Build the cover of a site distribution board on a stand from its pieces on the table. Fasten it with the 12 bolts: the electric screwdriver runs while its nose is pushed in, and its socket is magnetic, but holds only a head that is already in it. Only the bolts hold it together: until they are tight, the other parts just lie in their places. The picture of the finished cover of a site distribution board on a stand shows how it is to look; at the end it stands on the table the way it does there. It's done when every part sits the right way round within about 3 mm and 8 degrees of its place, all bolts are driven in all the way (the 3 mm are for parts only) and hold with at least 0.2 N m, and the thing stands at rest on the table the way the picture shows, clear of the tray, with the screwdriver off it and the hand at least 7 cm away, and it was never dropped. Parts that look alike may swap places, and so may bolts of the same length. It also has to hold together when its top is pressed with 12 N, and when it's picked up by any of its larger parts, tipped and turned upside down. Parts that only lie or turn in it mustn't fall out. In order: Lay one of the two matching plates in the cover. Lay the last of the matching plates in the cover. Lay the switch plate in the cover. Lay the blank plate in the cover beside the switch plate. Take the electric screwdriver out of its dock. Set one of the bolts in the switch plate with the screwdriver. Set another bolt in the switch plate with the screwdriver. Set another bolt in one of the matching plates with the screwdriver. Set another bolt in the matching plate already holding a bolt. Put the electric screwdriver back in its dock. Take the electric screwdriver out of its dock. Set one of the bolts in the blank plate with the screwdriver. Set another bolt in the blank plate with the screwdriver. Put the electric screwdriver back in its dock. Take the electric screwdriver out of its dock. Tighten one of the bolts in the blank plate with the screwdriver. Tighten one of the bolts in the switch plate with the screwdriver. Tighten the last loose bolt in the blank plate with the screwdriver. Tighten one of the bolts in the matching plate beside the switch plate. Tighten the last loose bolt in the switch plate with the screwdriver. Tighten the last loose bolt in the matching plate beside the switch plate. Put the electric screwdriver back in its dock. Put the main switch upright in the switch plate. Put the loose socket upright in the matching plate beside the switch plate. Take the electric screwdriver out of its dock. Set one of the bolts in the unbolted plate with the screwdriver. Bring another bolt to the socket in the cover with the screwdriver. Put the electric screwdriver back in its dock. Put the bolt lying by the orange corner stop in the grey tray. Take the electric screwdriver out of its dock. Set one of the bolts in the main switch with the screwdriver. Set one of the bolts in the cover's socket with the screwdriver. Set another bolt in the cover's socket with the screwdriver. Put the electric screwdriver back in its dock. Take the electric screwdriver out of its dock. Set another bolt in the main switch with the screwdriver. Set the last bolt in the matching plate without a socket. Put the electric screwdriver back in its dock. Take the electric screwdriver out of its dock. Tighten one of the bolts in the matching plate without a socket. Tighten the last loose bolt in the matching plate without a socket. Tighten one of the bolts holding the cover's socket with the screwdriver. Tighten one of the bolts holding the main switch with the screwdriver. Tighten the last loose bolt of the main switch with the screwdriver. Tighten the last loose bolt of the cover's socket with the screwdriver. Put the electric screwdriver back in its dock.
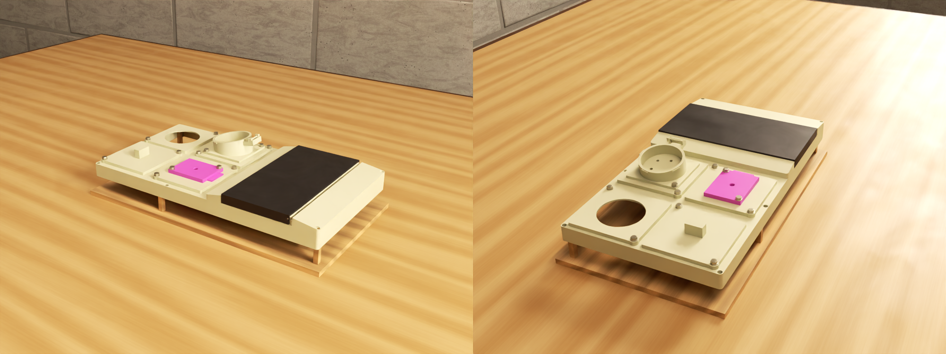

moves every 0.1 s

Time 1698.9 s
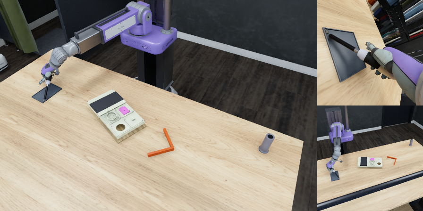C545 R340746549503598521400503501000t566595579i521542585m505535581r489532576l473540572e383695561

R501500501498501500500
hold
R500498501500500500500
hold
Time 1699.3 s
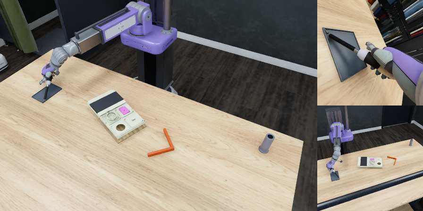C545 R340747549503598520400503502000t566595579i521542585m505535581r489532576l473540572e383696561

hold
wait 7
R500499500
R499501499499500500500
R499502499
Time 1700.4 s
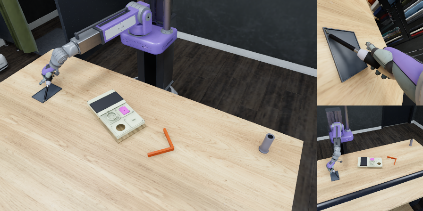C545 R339748549503598520400503502000t566595579i521542585m505535581r489532576l473540572e383696561

R500502498
R500501498
R500500498
R499499498500499500500
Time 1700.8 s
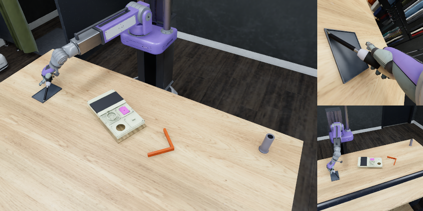C545 R339748547503598519400503502000t566595579i521542585m505535581r489532576l473540572e382697561

R499500498
R502502498499502500500
R507504499498506501500
R510507499496508501500m500499495
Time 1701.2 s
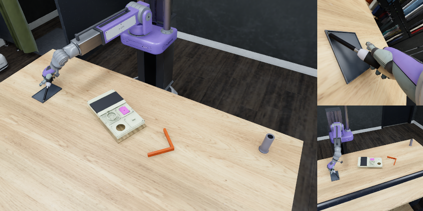C545 R341750547503599515400502507000t566595579i521542585m505535581r489532576l473540572e383698560

R510511498495509501500
R509512497495508501500
R507512496495506501500
R505510497496504501500m500499494
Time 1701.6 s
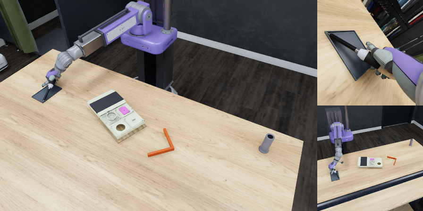C545 R344754545502600505402501518000t566596579i521541585m505535580r489532576l473540572e387701561

R502508498497502500500
R501506498499501500500
R500505498500500500500
R500504498500500500500
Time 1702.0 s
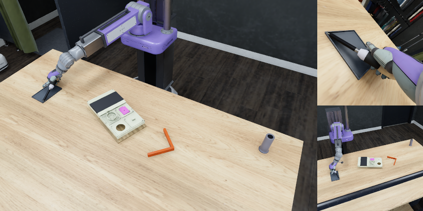C545 R345756545500600499402501519000t565596579i521541585m505535580r489532576l473540572e388703563

R500504499
hold
R499502498
R499501498
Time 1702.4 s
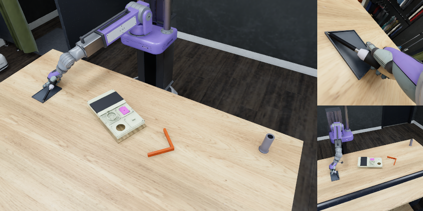C545 R345757545500600498402501519000t566596579i521541585m505535580r489532576l473540572e389704564

hold
hold
hold
hold
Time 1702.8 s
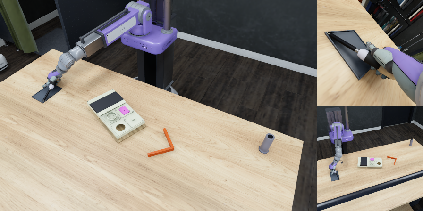C545 R345756545500600498402501519000t566596579i521541585m505535580r489532576l473540572e389704564

R500500499
R500496500504499499500
R499492502505499499500
R499490502506499498500
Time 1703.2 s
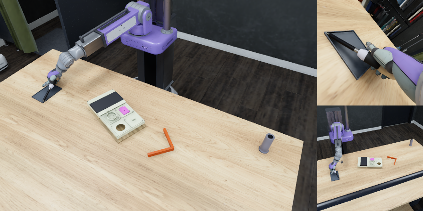C545 R344755546501600501402501519000t566595579i521541585m505535580r489532576l473539572e388703563

R499490502506500498500
R498489504505499498500
R496487506505497499500
R495481508508495498500
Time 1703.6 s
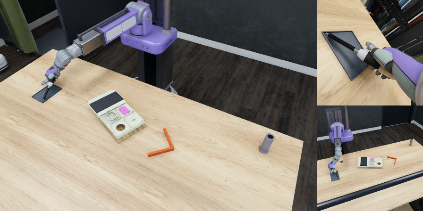C545 R343750547503599510401502516000t566595579i521541585m505535580r489532576l473539572e387699562

R495478507510495498500
R496480505508496498500
R498485504506497499500
hold
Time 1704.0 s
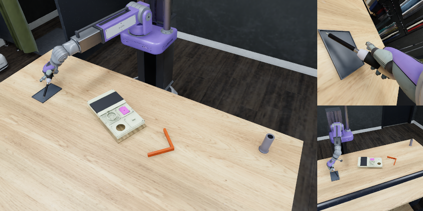C545 R342743550505598521401503510000t566595579i521541585m505534580r489532576l473539572e384693560

hold
hold
R500498500
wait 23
R500497501
R501494501
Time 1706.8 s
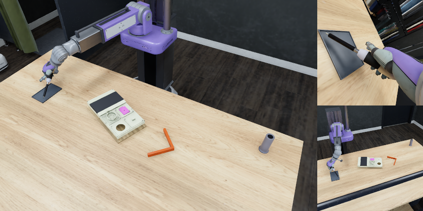C545 R342743550505598521401503510000t566595579i521541585m505534580r489532576l473540572e384692559

R502489498500498500500
R504484493501496501500
R507480486502493502500
R511477480504491502500
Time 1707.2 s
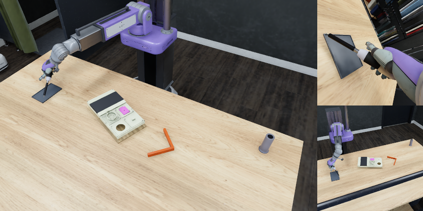C545 R343737546502597523400501505000t566595579i521541585m505534580r489532576l473540572e386688557

R514475474505488503500
R516477469506486503500
R518478466506485504500
R521478464506484504500
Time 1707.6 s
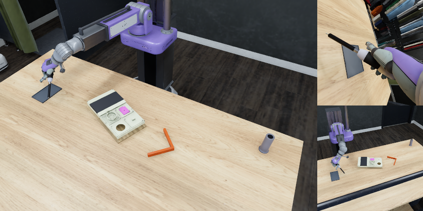C545 R350727534492595532401497485000t566595579i521541585m505534580r489532576l473540572e395681547

R523478465507484505500
R524478465507484505500
R525481466507484505500
R525485466507484505500
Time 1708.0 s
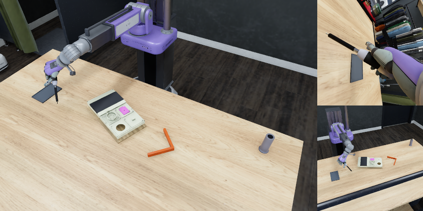C545 R359719519477589539408493461000t566595579i521541585m505534580r489532576l473540572e406677536

R527488466507484505500
R529489467507485505500
R531488468507485506500
R532488467507484506500
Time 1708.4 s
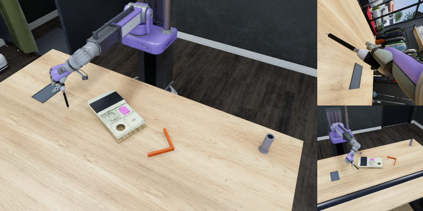C545 R371714504461582541420492441000t566595579i521541585m505534580r489532576l473540572e420676526

R533488467507484506500
R534490467506485506500
R536490468506486507500
R538490470507485507500
